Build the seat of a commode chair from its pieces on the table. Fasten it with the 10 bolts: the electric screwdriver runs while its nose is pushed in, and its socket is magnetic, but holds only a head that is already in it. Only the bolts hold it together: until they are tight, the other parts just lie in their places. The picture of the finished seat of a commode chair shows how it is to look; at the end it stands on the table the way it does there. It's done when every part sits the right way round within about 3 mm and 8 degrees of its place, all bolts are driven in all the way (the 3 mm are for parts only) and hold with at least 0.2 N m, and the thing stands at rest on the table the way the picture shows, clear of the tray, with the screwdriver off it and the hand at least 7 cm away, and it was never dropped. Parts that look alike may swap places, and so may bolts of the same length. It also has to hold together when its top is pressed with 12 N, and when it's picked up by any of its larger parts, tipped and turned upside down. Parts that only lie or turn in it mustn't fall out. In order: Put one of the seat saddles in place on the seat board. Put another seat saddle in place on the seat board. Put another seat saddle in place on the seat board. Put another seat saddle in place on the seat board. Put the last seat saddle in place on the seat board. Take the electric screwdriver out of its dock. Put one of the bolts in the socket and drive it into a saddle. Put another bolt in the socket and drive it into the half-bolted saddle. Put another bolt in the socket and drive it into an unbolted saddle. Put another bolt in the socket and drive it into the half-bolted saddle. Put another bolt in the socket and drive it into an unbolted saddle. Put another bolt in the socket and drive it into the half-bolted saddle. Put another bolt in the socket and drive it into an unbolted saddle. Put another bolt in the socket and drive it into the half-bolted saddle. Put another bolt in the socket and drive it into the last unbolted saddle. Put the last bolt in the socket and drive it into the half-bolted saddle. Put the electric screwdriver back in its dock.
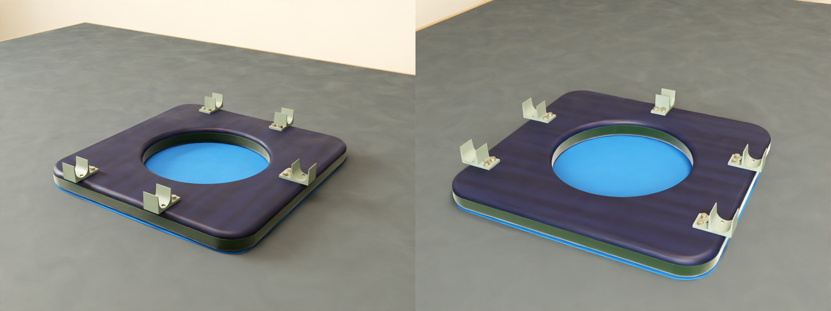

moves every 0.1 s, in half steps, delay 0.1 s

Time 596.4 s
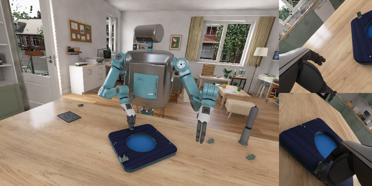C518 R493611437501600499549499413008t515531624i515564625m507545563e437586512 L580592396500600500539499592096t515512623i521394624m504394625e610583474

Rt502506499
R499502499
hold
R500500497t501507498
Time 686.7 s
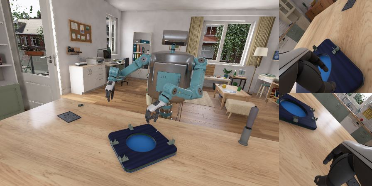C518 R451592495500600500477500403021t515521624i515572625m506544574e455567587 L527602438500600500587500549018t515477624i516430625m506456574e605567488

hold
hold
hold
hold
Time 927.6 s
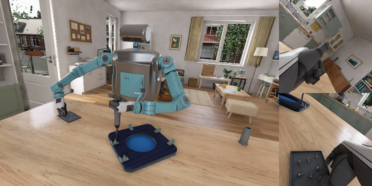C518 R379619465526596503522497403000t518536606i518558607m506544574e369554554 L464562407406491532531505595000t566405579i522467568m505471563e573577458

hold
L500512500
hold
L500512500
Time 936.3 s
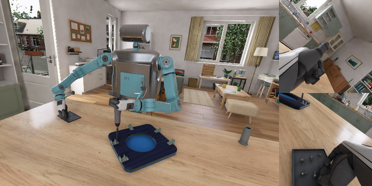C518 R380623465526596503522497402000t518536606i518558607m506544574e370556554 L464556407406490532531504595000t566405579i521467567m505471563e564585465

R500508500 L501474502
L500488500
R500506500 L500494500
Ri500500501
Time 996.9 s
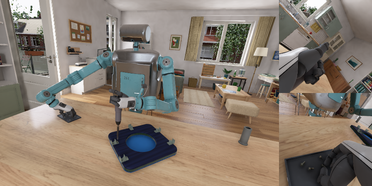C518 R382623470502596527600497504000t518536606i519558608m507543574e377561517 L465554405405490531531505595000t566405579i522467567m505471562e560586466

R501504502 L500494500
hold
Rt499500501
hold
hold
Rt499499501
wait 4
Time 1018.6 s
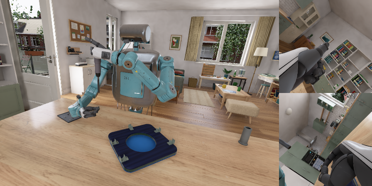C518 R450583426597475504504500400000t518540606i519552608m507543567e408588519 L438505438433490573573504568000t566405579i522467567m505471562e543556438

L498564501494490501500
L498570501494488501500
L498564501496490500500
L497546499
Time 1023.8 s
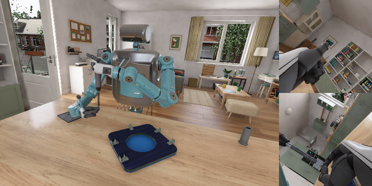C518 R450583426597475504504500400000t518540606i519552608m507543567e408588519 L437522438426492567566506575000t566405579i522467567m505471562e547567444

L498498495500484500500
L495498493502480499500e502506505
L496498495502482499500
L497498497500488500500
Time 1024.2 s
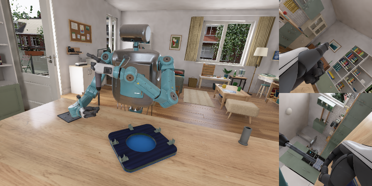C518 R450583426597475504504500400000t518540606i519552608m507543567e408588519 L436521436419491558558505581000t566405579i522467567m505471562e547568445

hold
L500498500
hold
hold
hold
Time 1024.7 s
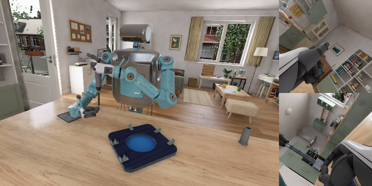C518 R450583426597475504504500400000t518540606i519552608m507543567e408588519 L436521436417491555555506584000t566405579i522467567m505471562e547569446

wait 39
L500502500
L500508500
L500514500
L500512500
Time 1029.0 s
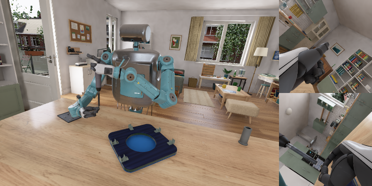C518 R450583426597475504504500400000t518540606i519552608m507543567e408588519 L436523436417491555555506584000t566405579i522467567m505471562e547570447

L500510500
L498506501
L498504501
L499502503
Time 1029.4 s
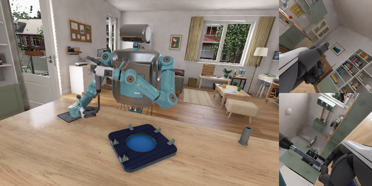C518 R450583426597475504504500400000t518540606i519552608m507543567e408588519 L436525436417491555555506584000t566405579i522467567m505471562e548571447

L501502502
hold
L501500502499502498500
L502500504499510498500
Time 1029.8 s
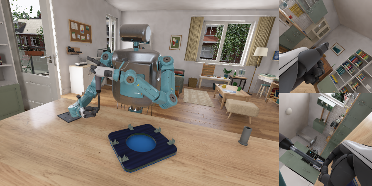C518 R450583426597475504504500400000t518540606i519552608m507543567e408588519 L436525436417491555555505583000t566405579i522467566m505471562e548571447

L503500503499514498500e517472475
L504500500499516498500
L504500500e512478484
L500500500500500500500
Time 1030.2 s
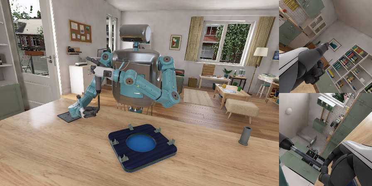C518 R450583426597475504504500400000t518540606i519552608m507543567e408588520 L437526437423491563563505578000t565405579i522467566m505471562e551566443

L498500501500492500500e504500500
Rt501502498 L496500500497488499500
L497500497497488499500
L497500497500488500500
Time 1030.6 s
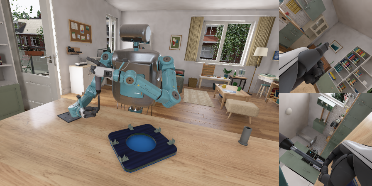C518 R450583426597475504504500400000t518539606i519552608m507543567e408588519 L436526436419491557557506582000t565405579i522467566m505471562e551567444

R501498502t501503499 L497500499500492500500e495512509
L500502500499500498500
L503500501499506498500
L503496501500508500500
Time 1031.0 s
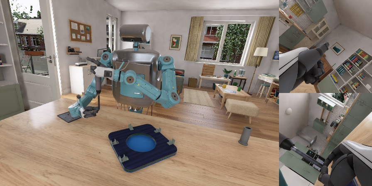C518 R450583426597475504504500400000t518540606i519552608m507544567e408588520 L436526436418491557557505582000t565405579i522467566m505471562e551567444

L503492501500508500500
L501490502
L500492500
L498494501
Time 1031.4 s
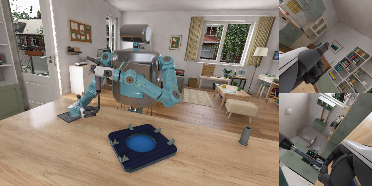C518 R450583426597475504504500400000t519539606i519552608m507544567e408588520 L436525436420491559559505581000t565405579i522467566m505471562e552565443

Rt500503498
hold
hold
hold
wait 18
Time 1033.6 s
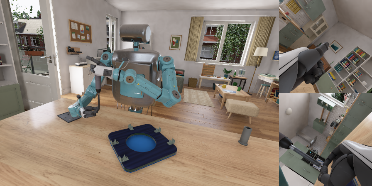C518 R450583426597475504504500400000t517539606i519552608m507544567e408588520 L436524436420491559559505581000t565405579i522467566m505471562e551565443

Rt499503498
hold
hold
Rt500503498
hold
hold
hold
hold
hold
hold
hold
hold
hold
hold
hold
hold
Rt501503498
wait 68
R500500500t500502499i500499500
Rt500501500
Rt500499500i500501500
Rt500498500i500502500
Rt500497500i500503500
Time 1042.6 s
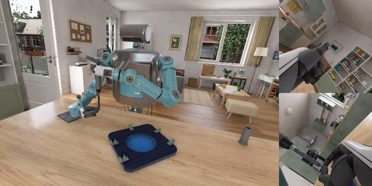C518 R450583426597475504504500400000t518539606i519553608m507544567e408588520 L436524436420491559559505581000t565405579i522467566m505471562e551565443

Rt500497500i499503500
Rt500496500i499505500m500500503
Rt500498500m500500505
Rm499500505
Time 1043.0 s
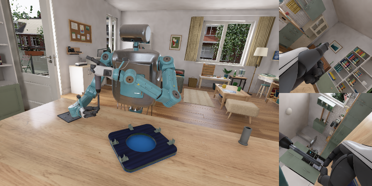C518 R450583426597475504504500400000t518535606i518557608m507543569e408588520 L436524436420491559559505581000t565405579i522467566m505471562e551565443

Rm499500502
Rm500500502
R500502500i500500499m500500502 L501498502
R496504500 L503496501
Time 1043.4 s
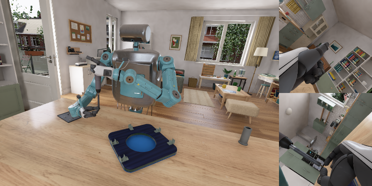C518 R450583426597475504504500400001t518535606i518559608m506543573e408588520 L436524437420491559559505581000t565405579i522467566m505471562e551565443

R487506499501500502500 L501490502
R475510502501498506500i500499500 L500486500e501490493
R465516509498496521500t500502499i500498499m500500499 L501490502
R459516516496496537500m500500497 L506504499
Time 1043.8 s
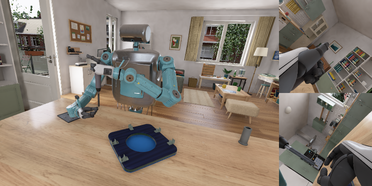C518 R444586427599485505505500400000t518536606i518558607m506543573e405587519 L436523437420491559559506581000t565405579i522467566m505471562e551564442

R456512524495494553500i500498499m500500497e427462517 L513522501
R456508528494492566500m500500497 L528536503499502498500
R455506533492490576500i500499500m500500497 L549538507
R458506534491490578500t500499501i500501501m500500502 L571532508
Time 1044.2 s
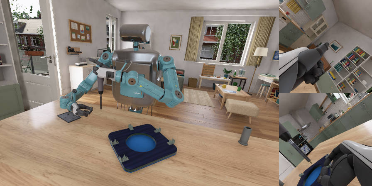C518 R435590433593534511512499401000t518537605i519557607m506543569e389577524 L444530438420491560559505580000t565405579i522467566m505471562e559566444

R460506533488488577500m500500505 L590518511
R461510535486484574500 L600508515499502498500
R456514539486476567500 L604500518
R454516544483466560500 L601500517
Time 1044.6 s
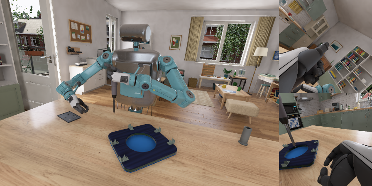C518 R426594440567573515523498403000t518536606i519558608m506543574e377566528 L462532440420491559559505580000t565405579i522467566m505471562e580565450

R448522547480452550500 L593510514500504500500
R444528551481440541500 L579526511
R440528553480434533500 L559546509
R438530553481430526500 L540562506
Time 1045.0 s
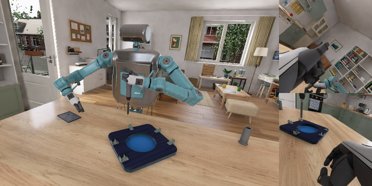C518 R413600451532592521560497420000t518536606i519558608m506543574e373560530 L479537442421491560560505580000t565405579i522467566m505471562e593568462

R436530552483428516500 L521572502
R435530550489424509500 L508570499499504498500
R434530549495422502500 L502560499
R438532547498422501500 L502544499
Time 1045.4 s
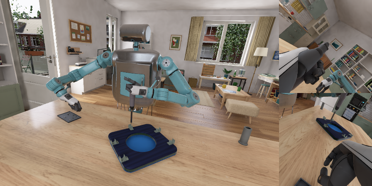C518 R398607462512596523593497463000t518536606i519558608m506543574e373559527 L482551443422491561561504579000t565405579i522467566m505471562e592576472

R446532546500428500500 L502528499
R455534542503438501500 L500516500
R469536533503456501500
R482536523500474500500 L500502500
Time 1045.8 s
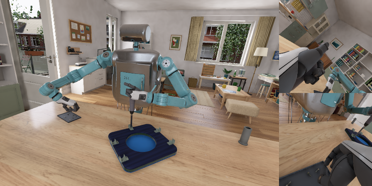C518 R388614471501597526600497506000t518536606i519558608m506543574e374559521 L482556442422491562561504579000t565405579i522467566m505471562e591578474

R493528514500488500500
R500520504
hold
hold
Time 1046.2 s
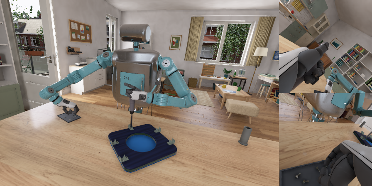C518 R387618472500597526599497512000t518536606i519558608m506543574e375560521 L482556442422491562562504579000t565405579i522467566m505471562e591578474

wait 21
L501500502
L500500504
L499500507
L500502504
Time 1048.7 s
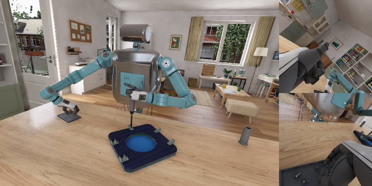C518 R387618472500597526599497511000t518536606i519558608m506543574e375560521 L482556443422491562562504579000t565405579i522467566m505471562e591578475

L500504500
L499506498
L500506500
L500504500
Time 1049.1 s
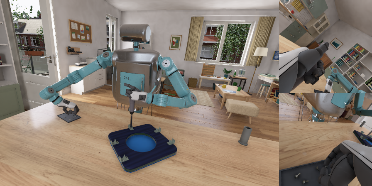C518 R387618472500597526599497511000t518536606i519558608m506543574e375560521 L482557443422491562561504579000t565405579i522467566m505471562e591579475

L501504497
L501504497
L501504497
L500504500
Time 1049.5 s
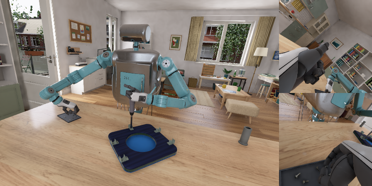C518 R387618472500597526599497511000t518536606i519558608m506543574e375560521 L482558443422491562562504579000t565405579i522467566m505471562e590579476

L500504500
L500504500
L500504500
L500506500
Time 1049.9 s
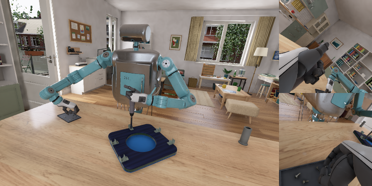C518 R387618472500597526599497511000t518536606i519558608m506543574e375560521 L482559443422491562562504579000t565405579i522467566m505471562e590580476

hold
L500498500
hold
hold
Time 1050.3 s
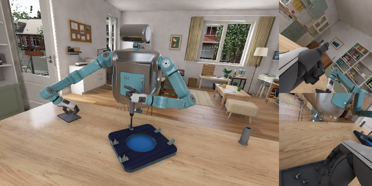C518 R387618472500597526599497511000t518536606i519558608m506543574e375560521 L482560443422492562562504579000t565405579i522467566m505471562e590580476

hold
hold
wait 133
L501502502
L501508502
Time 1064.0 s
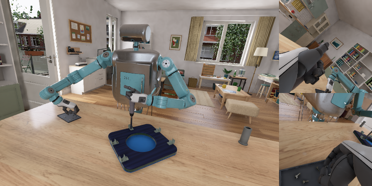C518 R387618472500597526599497511000t518536606i519558608m506543574e375560521 L482559443422491562562504579000t565405579i522467566m505471562e590580477

L500514500
L499518498
L500514500502500499500
hold
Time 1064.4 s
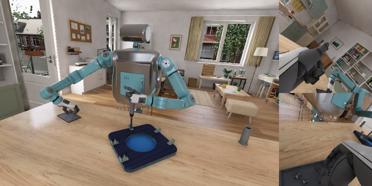C518 R387618472500597526599497511000t518536606i519558608m506543574e375560521 L482561443422492562561505579000t566405579i522467566m505471562e590580477

hold
hold
hold
hold
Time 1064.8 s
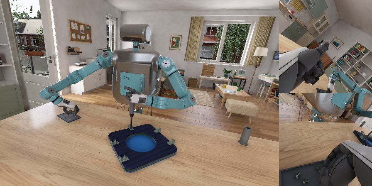C518 R387618472500597526599497511000t518536606i519558608m506543574e375560521 L482561443422493562561505579000t566405580i522467566m505470562e590580477

hold
L502510499
hold
hold
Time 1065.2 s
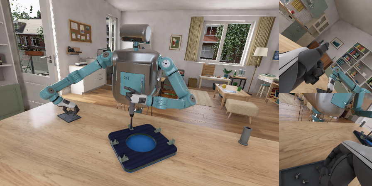C518 R387618472500597526599497511000t518536606i519558608m506543574e375560521 L483561443422493562561505579000t566405580i522467566m505470562e590580477

hold
L500510500
hold
L500510500
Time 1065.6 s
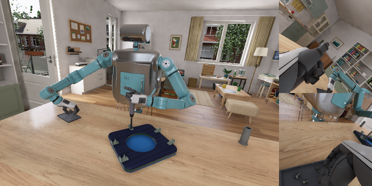C518 R387618472500597526599497511000t518536606i519558608m506543574e375560521 L483561443422493562561505579000t566405580i522467566m505470562e590580477

hold
hold
L500510500
hold
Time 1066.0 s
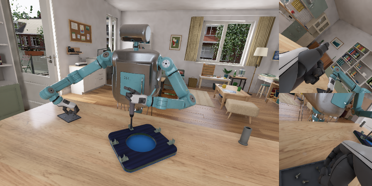C518 R387618472500597526599497511000t518536606i519558608m506543574e375560521 L482561443422493562561505579000t566405580i522467566m505470562e590580477

hold
L500510500
hold
L502510499
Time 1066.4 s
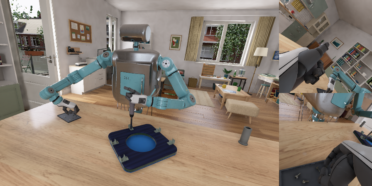C518 R387618472500597526599497511000t518536606i519558608m506543574e375560521 L482562443422493562561505579000t566405580i522467566m505470562e590580477

hold
L499510498
hold
L500510500
